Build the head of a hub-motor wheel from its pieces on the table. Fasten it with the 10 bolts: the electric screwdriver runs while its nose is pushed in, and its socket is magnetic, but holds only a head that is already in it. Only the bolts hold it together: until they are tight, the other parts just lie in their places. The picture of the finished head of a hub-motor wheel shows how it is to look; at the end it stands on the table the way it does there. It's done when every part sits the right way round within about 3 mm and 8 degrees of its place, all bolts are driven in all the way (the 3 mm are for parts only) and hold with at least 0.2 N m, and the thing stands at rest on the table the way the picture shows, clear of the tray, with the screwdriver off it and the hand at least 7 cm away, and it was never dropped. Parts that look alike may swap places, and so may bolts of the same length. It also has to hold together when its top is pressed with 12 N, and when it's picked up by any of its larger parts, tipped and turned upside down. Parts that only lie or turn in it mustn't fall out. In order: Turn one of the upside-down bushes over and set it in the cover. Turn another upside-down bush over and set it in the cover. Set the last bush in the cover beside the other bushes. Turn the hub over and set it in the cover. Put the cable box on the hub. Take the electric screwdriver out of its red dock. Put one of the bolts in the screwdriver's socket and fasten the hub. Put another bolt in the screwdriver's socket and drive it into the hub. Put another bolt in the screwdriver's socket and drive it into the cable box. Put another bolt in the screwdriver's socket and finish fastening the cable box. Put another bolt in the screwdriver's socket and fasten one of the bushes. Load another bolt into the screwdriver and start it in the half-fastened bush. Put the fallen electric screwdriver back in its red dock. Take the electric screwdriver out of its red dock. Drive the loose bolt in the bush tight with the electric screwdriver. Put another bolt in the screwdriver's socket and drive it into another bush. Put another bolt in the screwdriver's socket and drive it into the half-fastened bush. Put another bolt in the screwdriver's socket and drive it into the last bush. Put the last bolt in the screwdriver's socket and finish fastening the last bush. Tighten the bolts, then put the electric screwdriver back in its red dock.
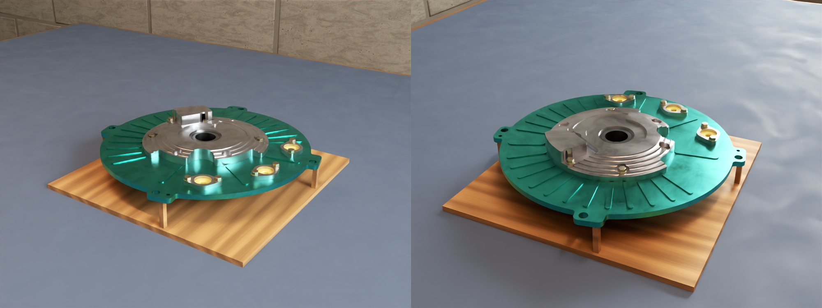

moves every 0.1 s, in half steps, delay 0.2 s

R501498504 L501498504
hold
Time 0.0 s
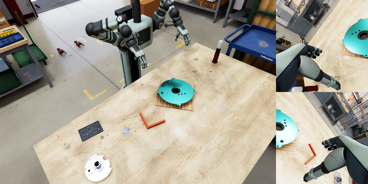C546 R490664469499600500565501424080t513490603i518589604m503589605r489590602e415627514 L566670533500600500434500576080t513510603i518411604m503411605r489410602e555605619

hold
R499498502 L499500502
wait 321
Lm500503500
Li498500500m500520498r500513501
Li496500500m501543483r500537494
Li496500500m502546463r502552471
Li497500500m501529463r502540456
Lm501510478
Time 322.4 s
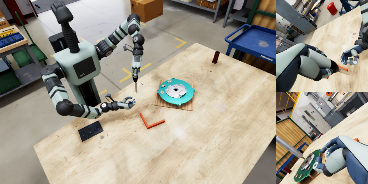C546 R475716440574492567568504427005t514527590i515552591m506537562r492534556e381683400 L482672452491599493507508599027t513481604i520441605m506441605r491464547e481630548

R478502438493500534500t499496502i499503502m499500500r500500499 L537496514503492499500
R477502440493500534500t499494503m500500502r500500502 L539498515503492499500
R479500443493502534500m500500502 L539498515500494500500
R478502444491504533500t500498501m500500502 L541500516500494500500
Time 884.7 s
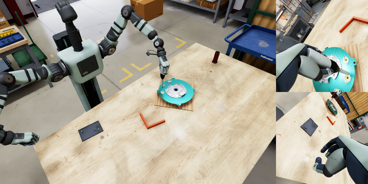C546 R346700356499600500592501539007t514525591i515554592m506536562r492534555e317638412 L528700486495600494457503590027t514481604i520441605m505442605r492464547e473615545

hold
hold
hold
L499508504t497469488m500513494
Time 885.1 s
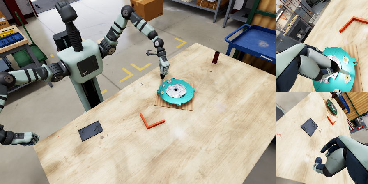C546 R346700356499600500592501539007t514525591i515554592m506536562r492534555e317638412 L528700486495600494457503590027t514481604i520441605m505442605r492464547e473615545

Lt494469488i499516495
Lt492469488m500512495
L499510504t490469488
hold
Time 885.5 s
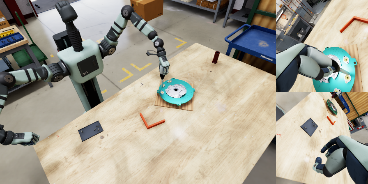C546 R346700356499600500592501539007t514525591i515554592m506536562r492534555e317638412 L528701486496600494456504590026t520481604i519441605m504444604r492464547e472615545

Lt489469488
hold
L499508502m501514494
Lt501470489i498514496
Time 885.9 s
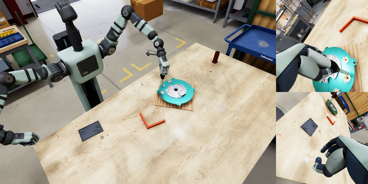C546 R346700356499600500592501539007t514525591i515554592m506536562r492534555e317638412 L528701486495600494456504590026t511481604i520442605m504442605r492464547e473615545

hold
Lt503469489
hold
Lt503470489
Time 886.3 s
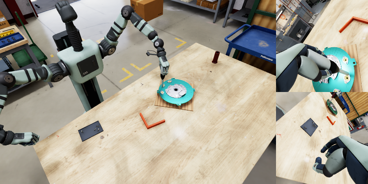C546 R346700356499600500592501539007t514525591i515554592m506536562r492534555e317638412 L528701485495600494457503590026t509481604i520442605m505441605r492464547e473616545

L501502504t504470489
L501494504i498513496
L503486505t504471489m500514494
L501478504
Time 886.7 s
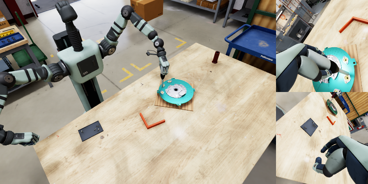C546 R346700356499600500592501539007t514525591i515554592m506536562r492534555e317638412 L528700486495600494457503590026t509481604i520442605m505441605r492464547e472615545

L501472503
L499476504t505471490
L499488504m499514495
hold
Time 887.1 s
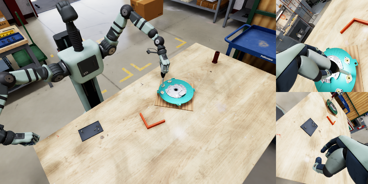C546 R346700357499600500592501539007t514525591i515554592m506536562r492534555e317637412 L529696486495600494457503590027t509481604i520442605m506441605r492464547e470614546

L499498502t505471490
hold
hold
Lt505471490
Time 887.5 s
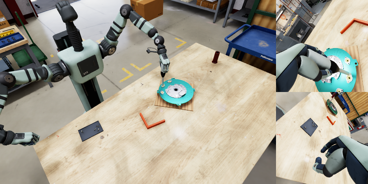C546 R346700356499600500592501539007t514525591i515554592m506536562r492534555e317637412 L529696486495600494457503590027t510481604i520442605m505441605r492464547e470614546

hold
hold
hold
hold
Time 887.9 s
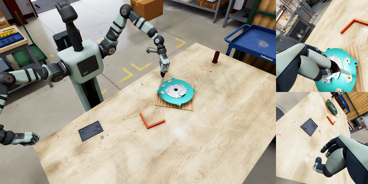C546 R346700356499600500592501539007t514525591i515554592m506536562r492534555e317637412 L529696486495600494457503590027t511481604i520442605m505441605r492464547e470614546

hold
Lt505471490
hold
hold
hold
